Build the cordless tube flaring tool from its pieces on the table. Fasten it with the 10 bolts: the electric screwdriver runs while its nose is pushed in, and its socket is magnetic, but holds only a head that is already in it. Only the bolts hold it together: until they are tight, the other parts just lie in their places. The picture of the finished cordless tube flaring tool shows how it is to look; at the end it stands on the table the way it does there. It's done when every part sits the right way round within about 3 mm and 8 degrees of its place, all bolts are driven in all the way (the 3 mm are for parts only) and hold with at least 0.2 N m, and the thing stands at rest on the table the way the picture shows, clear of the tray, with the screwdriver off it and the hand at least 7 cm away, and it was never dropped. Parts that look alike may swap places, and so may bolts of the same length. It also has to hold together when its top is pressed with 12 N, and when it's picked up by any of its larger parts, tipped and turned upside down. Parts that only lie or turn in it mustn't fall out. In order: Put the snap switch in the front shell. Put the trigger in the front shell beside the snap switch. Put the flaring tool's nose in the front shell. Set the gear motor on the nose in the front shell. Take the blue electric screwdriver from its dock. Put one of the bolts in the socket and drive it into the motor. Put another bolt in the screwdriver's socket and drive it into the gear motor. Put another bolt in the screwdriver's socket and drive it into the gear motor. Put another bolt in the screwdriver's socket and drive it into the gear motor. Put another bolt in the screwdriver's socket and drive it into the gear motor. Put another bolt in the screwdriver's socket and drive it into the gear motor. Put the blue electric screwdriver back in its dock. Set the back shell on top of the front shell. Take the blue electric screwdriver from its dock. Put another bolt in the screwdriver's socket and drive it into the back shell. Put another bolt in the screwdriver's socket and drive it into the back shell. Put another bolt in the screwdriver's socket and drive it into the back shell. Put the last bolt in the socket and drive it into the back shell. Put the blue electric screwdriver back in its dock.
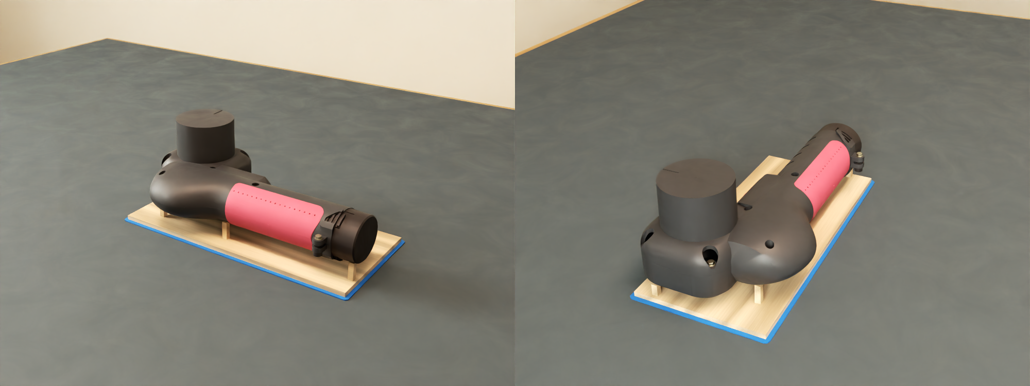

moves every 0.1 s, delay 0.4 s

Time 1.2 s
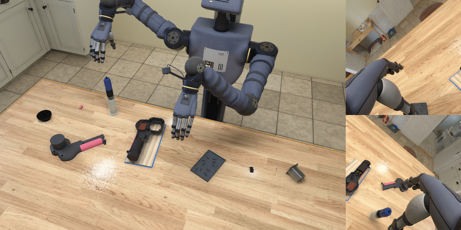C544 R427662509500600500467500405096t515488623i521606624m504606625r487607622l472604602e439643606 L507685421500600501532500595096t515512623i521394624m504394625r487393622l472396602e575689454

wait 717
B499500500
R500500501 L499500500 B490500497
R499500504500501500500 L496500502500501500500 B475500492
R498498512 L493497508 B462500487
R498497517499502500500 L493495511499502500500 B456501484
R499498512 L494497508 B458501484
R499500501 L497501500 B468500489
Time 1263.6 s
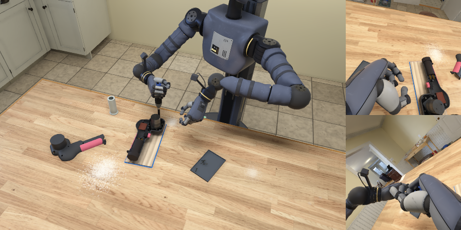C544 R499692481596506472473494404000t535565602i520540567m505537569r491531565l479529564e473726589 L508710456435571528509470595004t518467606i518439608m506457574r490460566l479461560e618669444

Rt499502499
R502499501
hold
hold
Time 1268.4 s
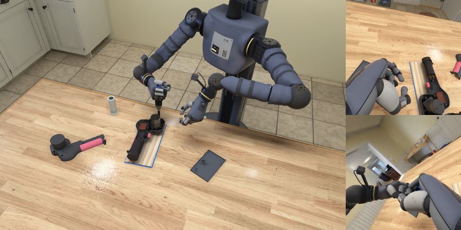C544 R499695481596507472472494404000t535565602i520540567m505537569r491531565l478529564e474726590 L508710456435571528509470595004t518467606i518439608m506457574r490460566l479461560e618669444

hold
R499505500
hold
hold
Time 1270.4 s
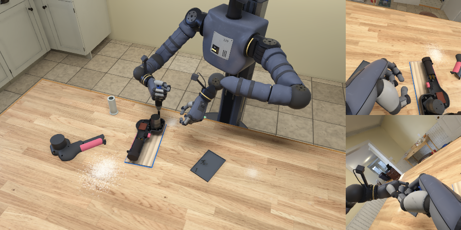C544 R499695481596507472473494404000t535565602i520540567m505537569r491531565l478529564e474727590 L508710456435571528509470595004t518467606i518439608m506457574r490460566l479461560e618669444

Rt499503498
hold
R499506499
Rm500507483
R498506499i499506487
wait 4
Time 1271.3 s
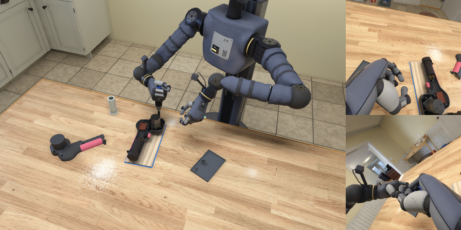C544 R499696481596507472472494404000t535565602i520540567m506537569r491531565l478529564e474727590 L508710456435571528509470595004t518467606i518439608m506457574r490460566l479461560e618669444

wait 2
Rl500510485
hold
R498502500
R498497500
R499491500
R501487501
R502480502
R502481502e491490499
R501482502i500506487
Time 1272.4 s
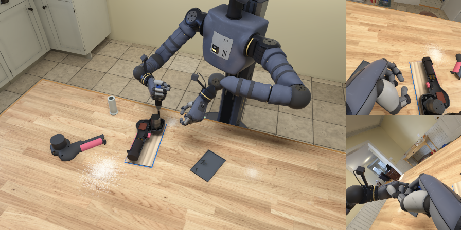C544 R499694481596507472473495404000t535565602i520540567m505537569r491531565l478529564e474726589 L508710456435571528509470595004t518467606i518439608m506457574r490460566l479461560e618669444

R500481502 L500500500
R500480502
R500481502
R501483502
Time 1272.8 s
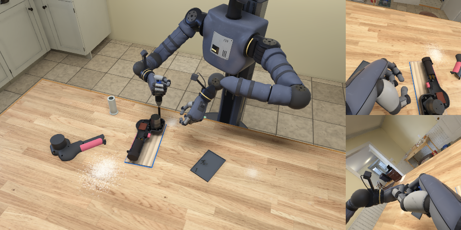C544 R499686482596506472472494404000t535565602i520540567m505537569r491531565l478529564e471723589 L508710456435571528509470595004t518467606i518439608m506457574r490460566l479461560e618669444

R502488502
R502493502
R501497501
hold
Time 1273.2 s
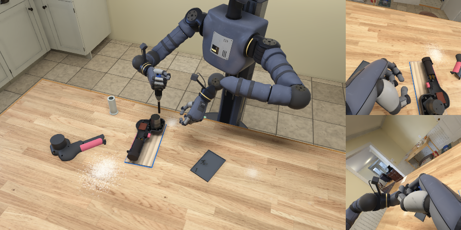C544 R499678482596506472473494404000t535565602i520540567m505537569r491531565l479529564e468719587 L508710456435571528509470595004t518467606i518439608m506457574r490460566l479461560e618669444

Rm499507484
hold
hold
hold
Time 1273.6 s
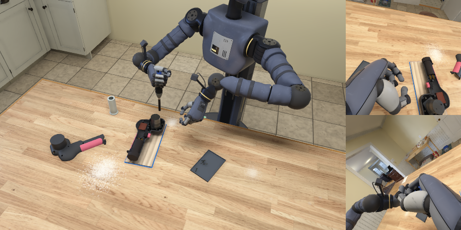C544 R500677483596506472472494404000t535565602i520540567m505537569r491531565l478529564e468719587 L508710456435571528509470595004t518467606i518439608m506457574r490460566l479461560e618669444

hold
Rl500511486
hold
Rm500507484
hold
hold
hold
hold
hold
hold
hold
Rl500510485
hold
hold
hold
hold
hold
hold
hold
hold
hold
Rm500507483
hold
Rt498503499
hold
hold
hold
Rl499510486
hold
Rt499504497
hold
hold
hold
Rl500510485
hold
hold
hold
hold
hold
hold
Rt499503498
hold
hold
Rl501511486
Rm500507484
hold
Ri501506487
hold
hold
hold
Ri500506487l499510485
hold
hold
hold
hold
hold
Ri499506487
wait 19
Rl500511485
hold
hold
hold
hold
Rt499503499i499506488
hold
hold
hold
Rm500507483
hold
hold
Rt499503497
hold
hold
hold
hold
Rt499503499
Rl500510485
Ri499506487
hold
hold
hold
hold
hold
hold
hold
hold
hold
hold
hold
hold
hold
hold
hold
Rm499507484
hold
hold
Rt498503498
hold
hold
hold
Rm500507483
hold
hold
Rt499503498
hold
hold
hold
hold
hold
hold
hold
hold
Rm500507484l499510486
hold
hold
hold
hold
Rl500511486
hold
hold
hold
hold
hold
Rm501507483l500510485
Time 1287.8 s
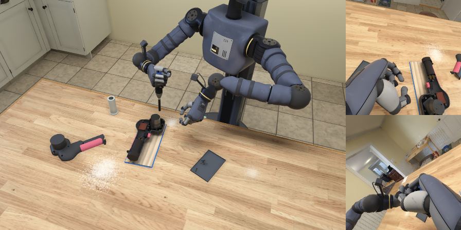C544 R500677483596506472472494404000t535565602i520540567m506537569r491531565l478529564e468719587 L508710456435571528509470595004t518467606i518439608m506457574r490460566l479461560e618669444

hold
hold
hold
Ri500506487
hold
Rm500507484
hold
hold
hold
hold
hold
Rm499507484
hold
hold
Rt500502499
hold
hold
hold
hold
hold
Rt499503498m500507483l501511485
hold
hold
Rr499511490
Rl500510485
hold
Rt498503498
Rl499510485
Ri499506487
hold
hold
Rt499502499
hold
hold
hold
hold
hold
hold
hold
hold
hold
Rl500511485
hold
Rt499503499
Ri500506487
Rm500507484
hold
Rt499503498
hold
hold
hold
hold
hold
Rt499503498
hold
hold
hold
hold
Rt499503498
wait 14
Rl500510486
Ri499506487
hold
hold
hold
hold
hold
hold
hold
hold
Rt499504497
hold
hold
hold
hold
Rt499503498r499512491
Rm500507483
Ri500506487
hold
Rt498503499
hold
hold
Rr498511490
Rt499503498
hold
hold
hold
hold
hold
Rr499511490
hold
hold
hold
hold
hold
hold
hold
hold
hold
Rr499512490
hold
hold
hold
hold
Rl499510485
hold
hold
hold
hold
hold
Rl500510485
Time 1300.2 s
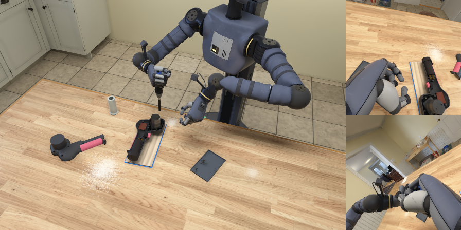C544 R500677483596506472472494404000t535565602i520540567m505537569r491531565l479529564e468719587 L508710456435571528509470595004t518467606i518439608m506457574r490460566l479461560e618669444

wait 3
Rm499507484
hold
Rl501511486
hold
hold
Ri499506487
Rm500507484
R499499501
R494499502l500510485
R487499504
R478497509
R471495513501500501500l499510485
R463495514
R458495515
R455495515
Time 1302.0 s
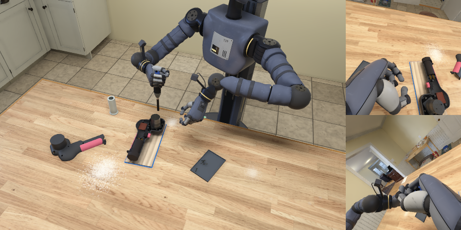C544 R495677484596506472472494404000t535565602i520540567m505537569r491531565l479529564e467718589 L508710456435571528509470595004t518467606i518439608m506457574r490460566l479461560e618669444

R454495516
R455495516501499501500
R457495516e489482502
R458496516t500503498i500506487
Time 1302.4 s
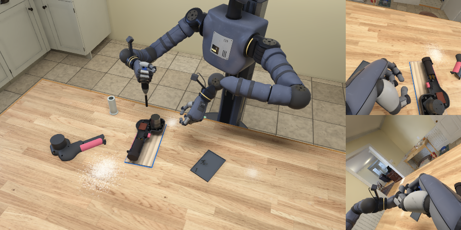C544 R481675489596506472472495404000t535565602i520540567m505537569r491531565l478529564e464716591 L508710456435571528509470595004t518467606i518439608m506457574r490460566l479461560e618669444

R459496515
R460495516
R462494517501500501500l500511486
R469497514t499503498
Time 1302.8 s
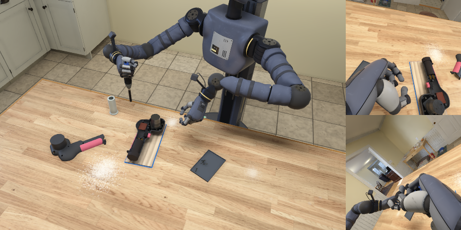C544 R461673496596506472473495404000t535565602i520540567m505537569r491531565l478529564e460709592 L508710456435571528509470595004t518467606i518439608m506457574r490460566l479461560e618669444

R477500510m500507484
R488505506
R496507503
R499505501
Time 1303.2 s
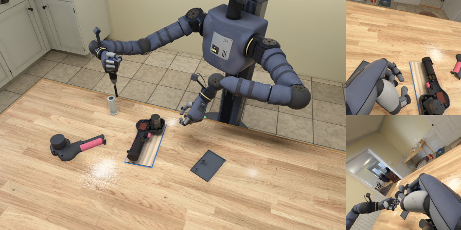C544 R441671504596507472473496404000t536565602i520540567m505537569r491531565l478529564e456699590 L508710456435571528509470595004t518467606i518439608m506457574r490460566l479461560e618669444

hold
R501499500
hold
Rt498502499
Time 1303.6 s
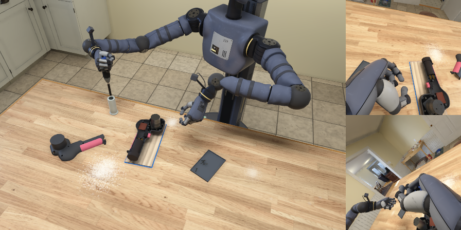C544 R436674506596507472473496404000t536565602i520540567m505537569r491531565l479529564e455698590 L508710456435571528509470595004t518467606i518439608m506457574r490460566l479461560e618669444

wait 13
Rt499503498
hold
hold
hold
hold
R500503500
R499509500501500500500
R499516499
R500522499501500501500i501506487
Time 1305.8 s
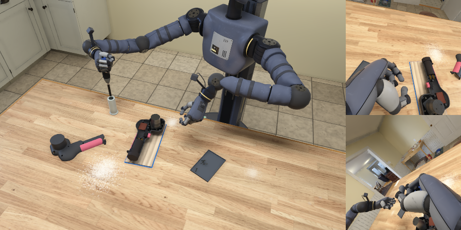C544 R435674506596507473473496404000t535565602i520540567m505537569r491531565l479529564e455698589 L508710456435571528509470595004t518467606i518439608m506457574r490460566l479461560e618669444

R500525500
R499526500
R500528500
R501529501e503508503
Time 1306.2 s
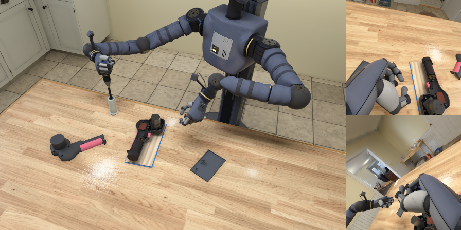C544 R435681506596506473473497404000t535565602i520540567m505537569r491531565l479529564e456700589 L508710456435571528509470595004t518467606i518439608m506457574r490460566l479461560e618669444

R501525502i500506487r499511490
R501519502
R501514501m500507483
R500510500
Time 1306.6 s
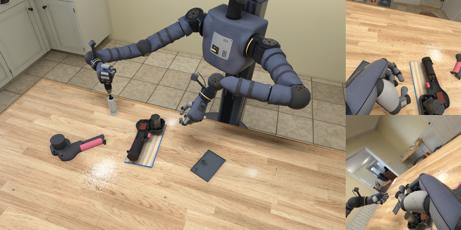C544 R435694506596507473473497404000t535565602i521540567m505537569r491531565l479529564e458704589 L508710456435571528509470595004t518467606i518439608m506457574r490460566l479461560e618669444

R500506499
R500506499i499506487
R500504500
hold
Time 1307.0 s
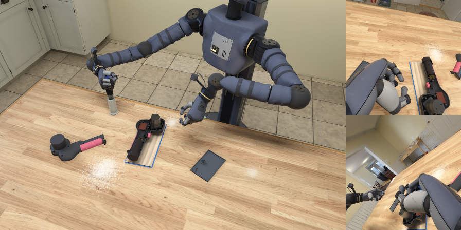C544 R435701506596506473473497404000t535565602i521540567m506537569r491531565l479529564e459706589 L508710456435571528509470595004t518467606i518439608m506457574r490460566l479461560e618669444

Rt499503499
hold
hold
Rl499510485
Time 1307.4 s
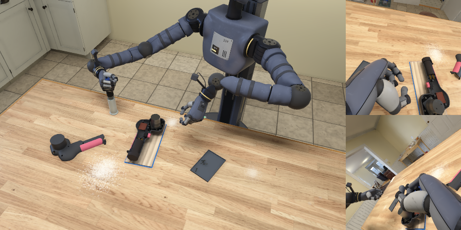C544 R435703506596507472473497404000t535565602i520540567m506537569r491531565l479529564e459706588 L508710456435571528509470595004t518467606i518439608m506457574r490460566l479461560e618669444

R499501500500500500500t500500499i500501500m500503496r499505495l499506492
Rt507501501i500503522m500500507r499502500
Rt519511497i504534550m499518543r499506522l500504502
Rt528519489i511584541m499569556r495541553l494521531
Rt526522482i513599507m500613524r489597541l480564536
Rt514515486m501598492r487610505l473587512
Rt503511490i504528481r491578475l477568490
Rt500506494i501510490m501514487l493535478
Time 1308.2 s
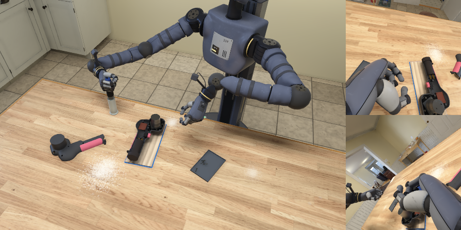C544 R435703506596506472472498404000t549568604i522553606m505541596r491532578l477531569e459706589 L508710456435571528509470595004t518467606i518439608m506457574r490460566l479461560e618669444

Rt497504499i501505493m500508491r499508491l499511489
Rt496504499l501506494
hold
Rt495504499i500501499
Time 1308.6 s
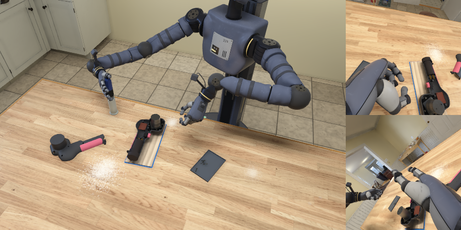C544 R435703506596507473473497404046t571585587i534642599m506651606r477644599l450615590e459706588 L508710456435571528509470595004t518467606i518439608m506457574r490460566l479461560e618669444

Ri500500501
Ri500500501
R498502500t496502500
R493501499
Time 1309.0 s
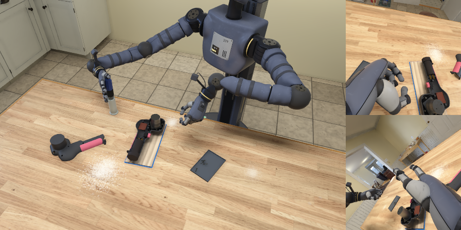C544 R435703506596508473473497404048t570588586i534646593m506656600r477648593l451624582e459706588 L508710456435571528509470595004t518467606i518439608m506457574r490460566l479461560e618669444

R490501497t497501501
R489501496
R489501497t500500501
R489501497
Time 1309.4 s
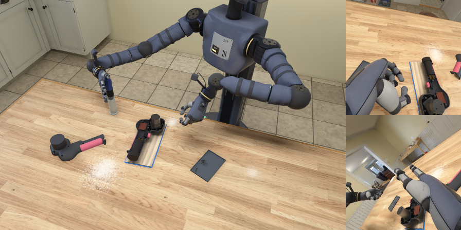C544 R434703506596508472473497404047t567589586i534646593m506656600r477648593l451624582e459704587 L508710456435571528509470595004t518467606i518439608m506457574r490460566l479461560e618669444

R492498498t502499500e499455468
R498496500e501463476
Rt502499500e501483490
hold
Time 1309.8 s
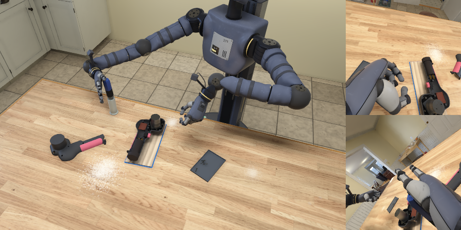C544 R429703505596507472472497404047t566589587i534646594m506656600r477648593l451624582e458698581 L508710456435571528509470595004t518467606i518439608m506457574r490460566l479461560e618669444

hold
hold
R500500500
hold
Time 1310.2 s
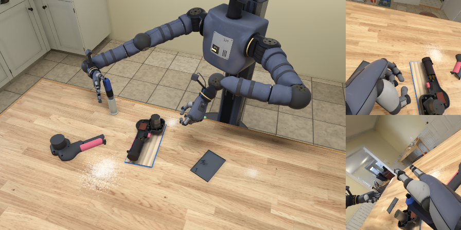C544 R428702504596507472472497404048t569588587i534646594m506656599r477648593l451624582e458684572 L508710456435571528509470595004t518467606i518439608m506457574r490460566l479461560e618668444

hold
hold
hold
hold
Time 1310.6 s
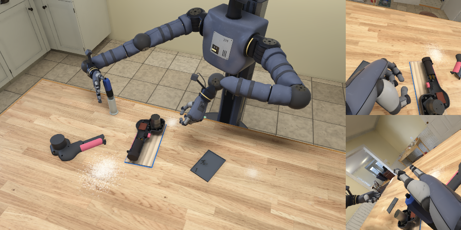C544 R428702504596507472473497404048t569588587i534646594m506656599r477648593l451624582e458685572 L508710456435571528509470595004t518467606i518439608m506457574r490460566l479461560e618668444

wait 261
R499495499e498516512 L499500503
R500489499 L498500507
R500485501 L496499512
R499480501 L495498517
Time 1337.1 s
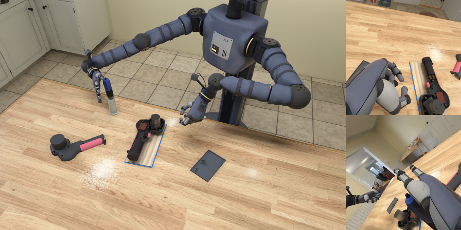C544 R428702504596507472472497404048t569588587i534646594m506656599r477648593l451624582e458685572 L508710456435571528509470595004t518467606i518439608m506457574r490460566l479461560e618668444

R500477501 L495500521
R500476502 L494501524
R499476503 L493501524
R500475502 L494500521
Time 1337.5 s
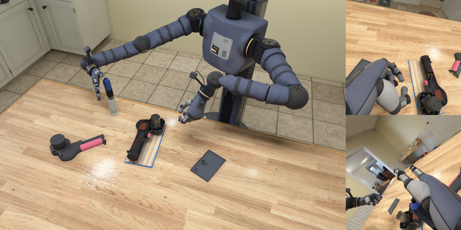C544 R428696504596507473473497404048t569588587i534646594m506656599r477648593l451624582e456692579 L506710461435571528509470595004t518467606i518439608m506457574r490460566l479461560e615669444

R500476502 L495500515
R500477503 L497500511
R500478504 L499500506e495496500
R499478504 L500500503
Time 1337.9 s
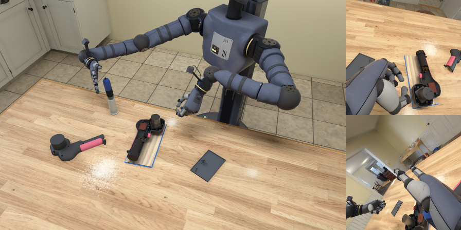C544 R427685505596507472473497404048t569588587i534646594m506656599r477648593l451624582e455691582 L504710471435571528509470595004t518467606i518439608m506457574r490460566l479461560e607669443

R499481504
R500486503
R501491502
hold
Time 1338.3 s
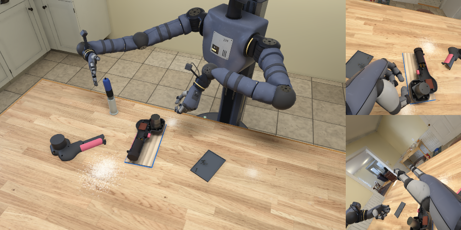C544 R427675506596507472473497404048t569588587i534646594m506656599r477648593l451624582e454688584 L503710474435571528509470595004t518467606i518439608m506457574r490460566l479461560e604668443

hold
hold
hold
hold
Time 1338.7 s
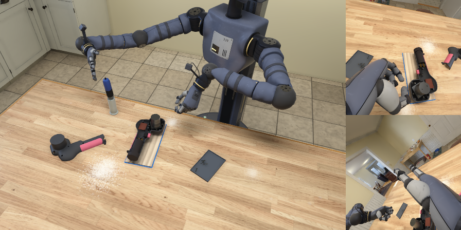C544 R427671507596507472473497404048t569588587i534646594m506656599r477648593l451624582e453687585 L503710474435571528509470595004t518467606i518439608m506457574r490460566l479461560e604669443

L500500500 B500500499
R499499503 L498500502 B500500493
R496499509500502500500 L494500505500502500500 B500500484
R492500518499503500500 L489500509500503500500 B500500473
R490501524499504500500 L486499512500504500500 B500500464
R491500525500504500500 L485499514499504500500 B500500456
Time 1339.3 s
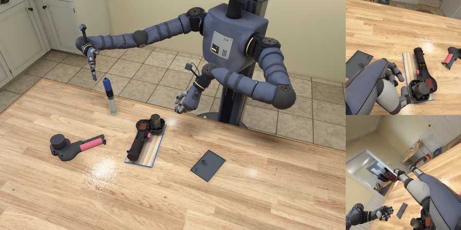C544 R427671508596507472472497404048t569588587i534646594m506656599r477648593l451624582e453687585 L503710474435571528509470595004t518467606i518439608m506457574r490460566l479461560e604669443

R494499523500504500500 L487500513499504500500 B500500449
R496500521500504500500 L490500512500504500500 B500500442
R497500520500503500500e501505520 L491500511500503500500 B500500435
R498499519500503500500 L492500512500503500500e488497505 B500500430
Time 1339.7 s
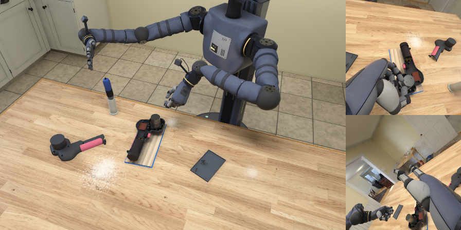C544 R419671530591507459459497409048t569588587i534646594m506656599r477648593l451624582e454690600 L489710486440571537522470593004t518467606i518439608m506457574r490460566l479461560e590669443

R499499517500503500500 L493499511500503500500 B500500426
R501500514500502500500 L495499509 B500500423
R502500510500502500500 L498501507500501500500 B500500421
R501500507 L499499505500501500500 B500500420
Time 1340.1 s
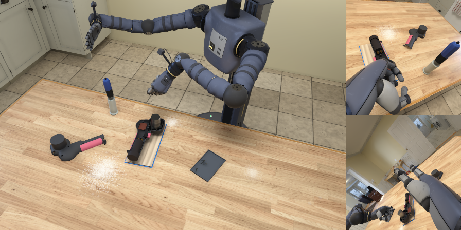C544 R412671576577507436436497423048t569588587i534646594m506656599r477648593l451624582e465693640 L467711515452571552546470584004t518467606i518439608m506457574r490460566l479461560e551669448

R501500505 L500499504500501500500 B500500420
R501499502 B500500421
R500499498 L500500499 B500500424
R499499495500499500500 L500500496 B500500428
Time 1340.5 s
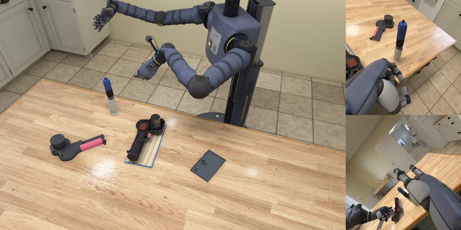C544 R416671616559507420420497440048t569588587i534646594m506656599r477648593l451624582e480693663 L455710543465571561564470571004t518467606i518439608m506457574r490460566l479461560e526669458

R497500491 L501500492500499500500 B500500433
R495500489500498500500 L501500490500498500500 B500500439
R493500487500497500500 L500500489500497500500 B500500446
R491499486500497500500 L499500487500497500500 B500500453
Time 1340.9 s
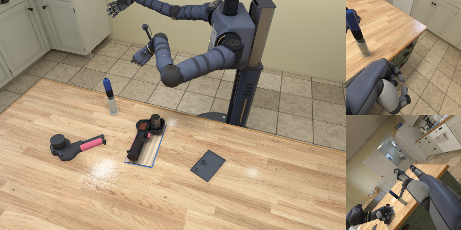C544 R429671655539507408408497461048t569588587i534646594m506656599r477648593l451624582e503693686 L451710575481571568580471553004t518467606i518439608m506457574r490460566l479461560e499669475

R490499484500497500500 L499499486501497500500 B500500461
R488500482500497500500 L499499484501497500500 B500500470
R486500481500496500500 L498500482500496500500e506497487 B500500479
R485500480500496500500 L497500481500496500500 B500500488
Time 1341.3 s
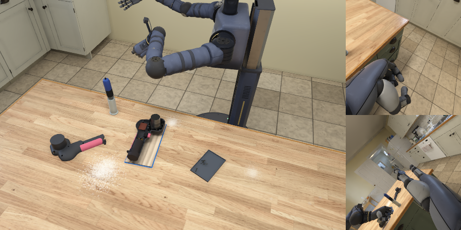C544 R444671678524507403403497476048t569588587i534646594m506656599r477648593l451624582e524692697 L452710596492571570587471540004t518467606i518439608m506457574r490460566l479461560e479669493

R485499479500496500500 L497500481500496500500 B502500496
R487500481501496500500 L498500483500496500500 B511500501
R490500487 L498500488 B525500501
R491502493500499499500 L497502494500499500500 B539500501
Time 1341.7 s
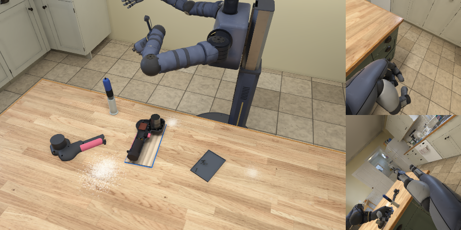C544 R445671680522506403403497477048t569588587i534646594m506656599r477648593l451624582e526689696 L452710598493571570588470538004t518467606i518439608m506457574r490460566l479461560e476669494

Ri500500499 B549500501
B556500501
B559500500
B558500500
